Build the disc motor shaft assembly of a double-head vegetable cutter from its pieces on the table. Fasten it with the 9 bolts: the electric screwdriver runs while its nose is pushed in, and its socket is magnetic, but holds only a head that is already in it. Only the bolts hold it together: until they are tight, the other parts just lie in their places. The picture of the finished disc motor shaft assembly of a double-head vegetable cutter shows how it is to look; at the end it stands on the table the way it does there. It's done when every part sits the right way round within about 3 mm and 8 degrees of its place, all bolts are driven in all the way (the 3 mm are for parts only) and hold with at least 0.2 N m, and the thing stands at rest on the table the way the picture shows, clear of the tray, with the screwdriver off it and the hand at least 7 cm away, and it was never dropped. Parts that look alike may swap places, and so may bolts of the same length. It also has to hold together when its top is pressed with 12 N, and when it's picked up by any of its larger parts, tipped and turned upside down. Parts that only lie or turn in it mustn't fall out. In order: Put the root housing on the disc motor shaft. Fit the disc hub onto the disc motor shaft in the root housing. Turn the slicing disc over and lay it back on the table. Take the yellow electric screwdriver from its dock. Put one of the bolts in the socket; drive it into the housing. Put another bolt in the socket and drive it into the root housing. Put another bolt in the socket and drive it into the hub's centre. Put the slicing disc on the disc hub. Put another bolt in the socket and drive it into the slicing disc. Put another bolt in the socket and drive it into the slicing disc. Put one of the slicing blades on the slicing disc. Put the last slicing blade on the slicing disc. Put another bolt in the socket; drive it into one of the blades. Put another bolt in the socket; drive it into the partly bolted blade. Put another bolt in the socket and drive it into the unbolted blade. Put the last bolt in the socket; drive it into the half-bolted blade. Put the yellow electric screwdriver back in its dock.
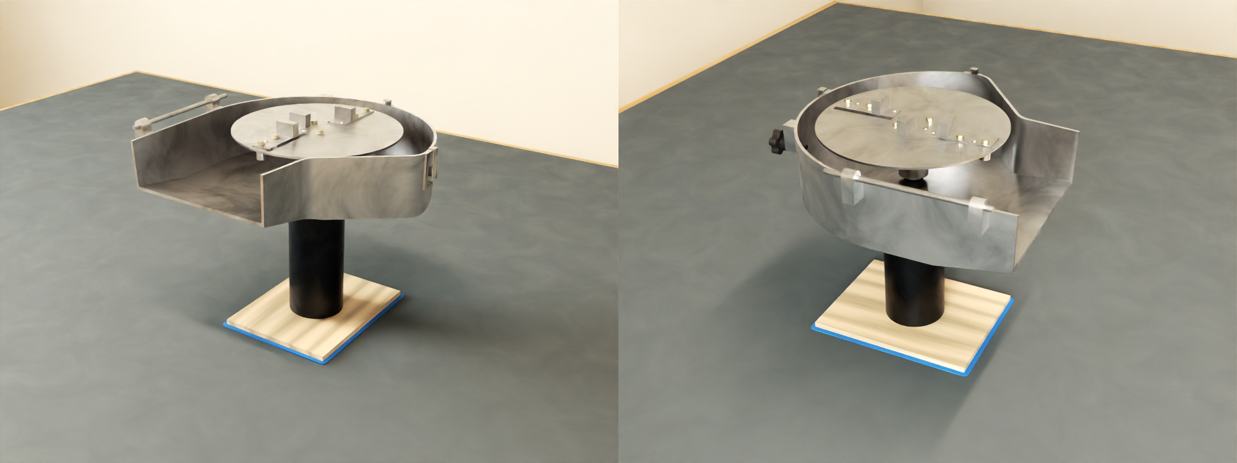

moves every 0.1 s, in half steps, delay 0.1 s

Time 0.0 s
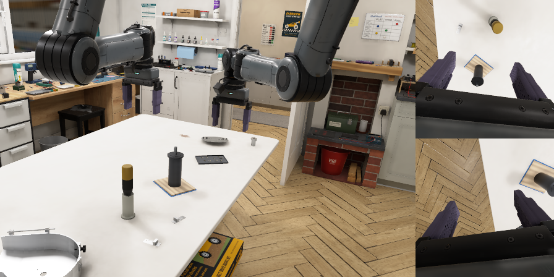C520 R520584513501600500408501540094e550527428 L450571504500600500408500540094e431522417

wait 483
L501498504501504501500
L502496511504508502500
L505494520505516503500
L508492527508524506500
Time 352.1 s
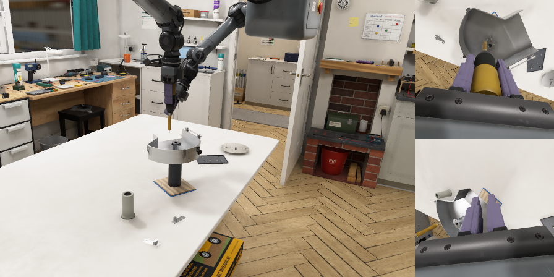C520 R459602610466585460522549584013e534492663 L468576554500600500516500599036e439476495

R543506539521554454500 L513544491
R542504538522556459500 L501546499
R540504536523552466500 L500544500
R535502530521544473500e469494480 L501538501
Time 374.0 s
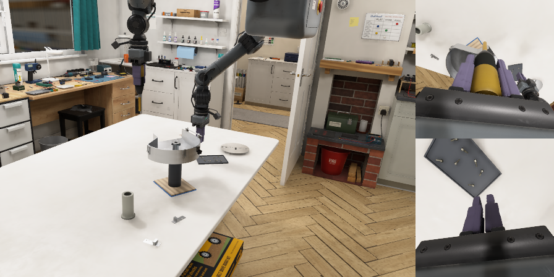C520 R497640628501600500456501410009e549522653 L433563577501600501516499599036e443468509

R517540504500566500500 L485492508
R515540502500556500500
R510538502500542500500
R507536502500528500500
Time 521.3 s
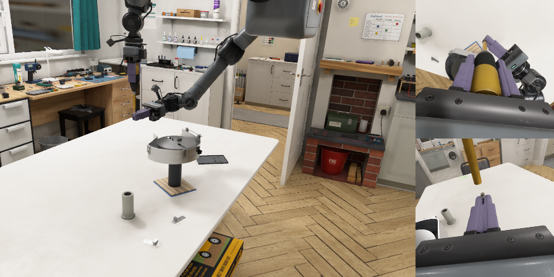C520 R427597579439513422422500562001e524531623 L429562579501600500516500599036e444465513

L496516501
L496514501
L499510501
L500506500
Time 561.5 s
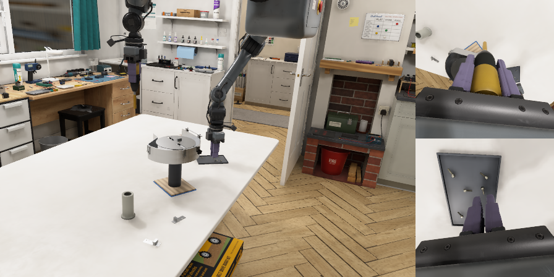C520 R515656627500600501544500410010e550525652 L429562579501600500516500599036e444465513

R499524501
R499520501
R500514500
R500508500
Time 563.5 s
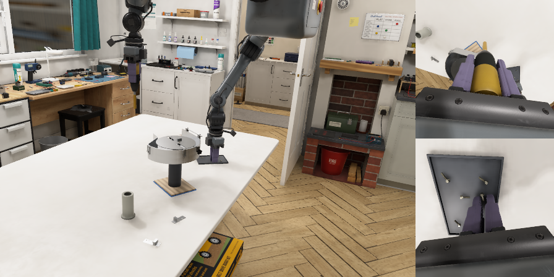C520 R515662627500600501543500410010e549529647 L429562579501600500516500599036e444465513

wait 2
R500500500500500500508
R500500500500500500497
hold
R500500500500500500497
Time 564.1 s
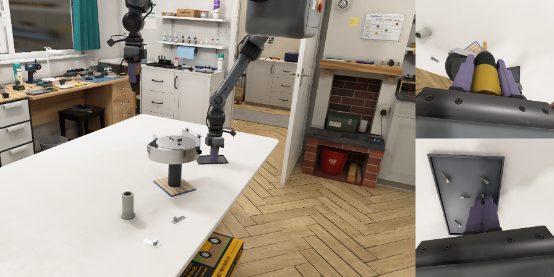C520 R515662627500600501543500410008e549529647 L429562579501600500516500599036e444465513

hold
hold
R500502500
R500506500
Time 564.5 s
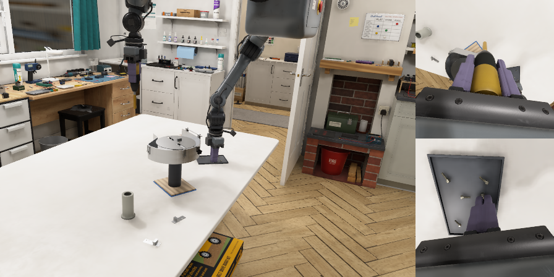C520 R515662627500600501543500410002e549529647 L429562579501600500516500599036e444465513

R500506500500500500496
hold
hold
R500506500501500501508
hold
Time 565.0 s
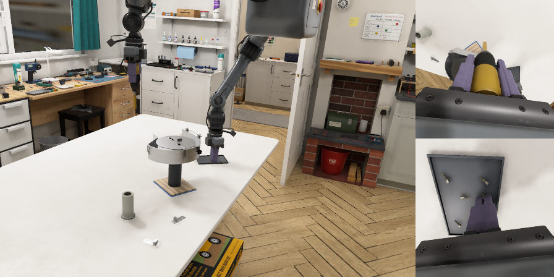C520 R515663627500600500543500410002e549529647 L429562579501600500516500599036e444465513

hold
hold
hold
hold
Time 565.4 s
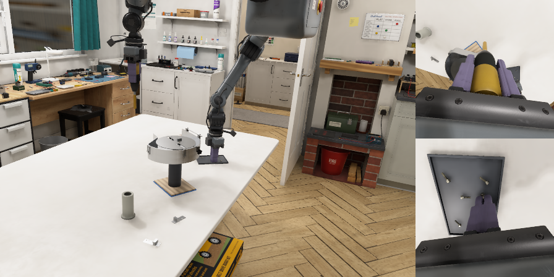C520 R515663627500600501543501410002e549529647 L429562579501600500516500599036e444465513

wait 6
R500500500500500500492
R500492500
R499478499499498501500
R493464498497490503500e501472526
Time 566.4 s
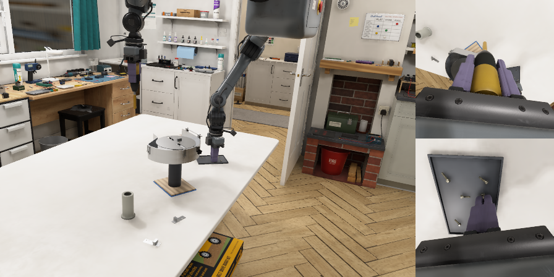C520 R515661627500600501543501410002e549528648 L429562579501600500516500599036e444465513

R486452496494478505500
R478442490491466511500
R474438486488452516500
R467438481486442520500
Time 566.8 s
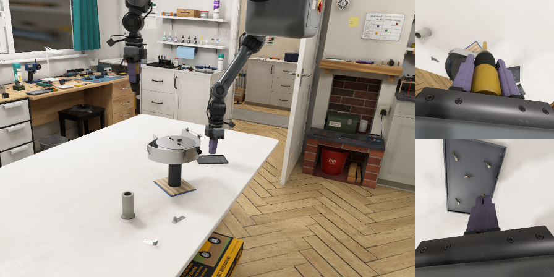C520 R511650626493600495561500421001e550521655 L429562579501600500516500599036e444465513

R463440480486436523500
R460438479487434528500e501452528
R461438481490434531500
R461438481492436534500
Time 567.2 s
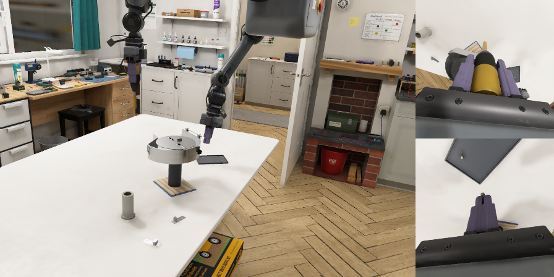C520 R503636621481596479591509459001e552510662 L429562579501600500516500599036e444465513

R460440477495436537500
R459440475496438538500
R455440476498440542500
R455440476500442545500e498472510
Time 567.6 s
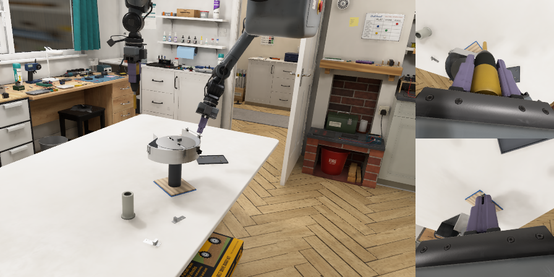C520 R493622616469588463593535505001e554502667 L429562579501600500516500599036e444465513

R455442476502444547500
R452444476503446548500e505490506
R452450476507448550500
R446456473510450553500
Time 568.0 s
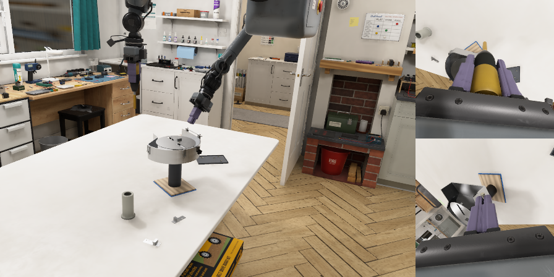C520 R482610611458575449565564541001e554498668 L429562579501600500516500599036e444465513

R439466471510452556500
R438478470511456557500
R438486467512460559500
R435490467514462560500
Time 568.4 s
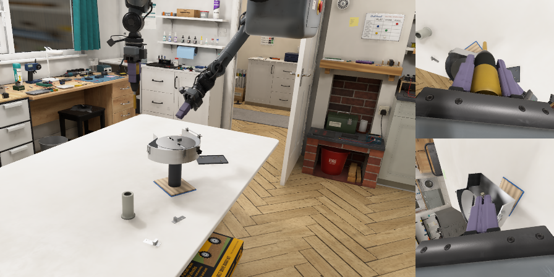C520 R468603604449560438514577563001e549499667 L429562579501600500516500599036e444465513

R432492467515464562500
R431492468516468563500
R432490469516472566500
R434490468518474568500
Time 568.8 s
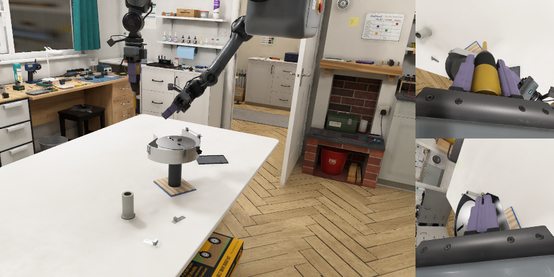C520 R453600596443541429461562568001e540507659 L429562579501600500516500599036e444465513

R435492467519478566500
R434490468518482565500
R435492467518486559500
R441496464514490549500
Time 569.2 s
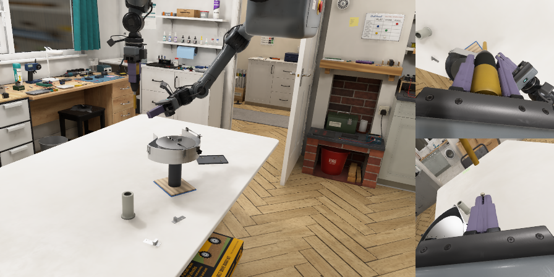C520 R439597589440522423427524564001e532520646 L429562579501600500516500599036e444465513

R450498465511496536500
R462500467506498522500
R473502473504500510500
R481502482501500504500
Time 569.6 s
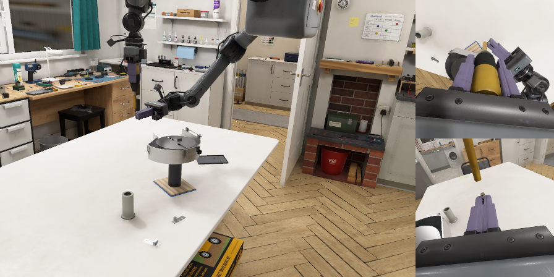C520 R429597581439512422421501562001e526530629 L429562579501600500516500599036e444465513

R489502491
hold
hold
hold
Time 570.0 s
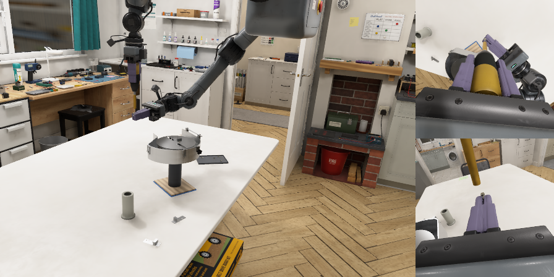C520 R427597579438512422421500562001e524531624 L429562579501600500516500599036e444465513

R500500500
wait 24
L499504501
L496512501
L496516501
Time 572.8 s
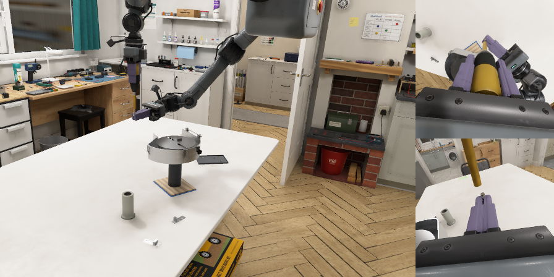C520 R427597579439512422421500562001e524531624 L429563579501600500516500599036e445465513

L496514501
L496510501
L497508500
L499508499
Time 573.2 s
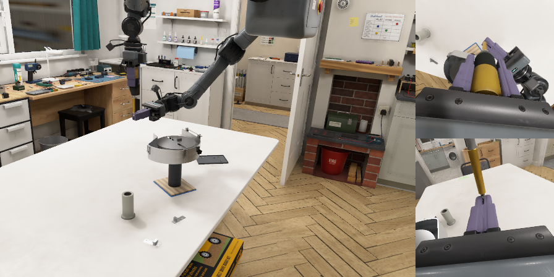C520 R427597579439512422421500562001e524531624 L428566579501600500516500599036e445468514

L500508500
L500508500
L499510501
hold
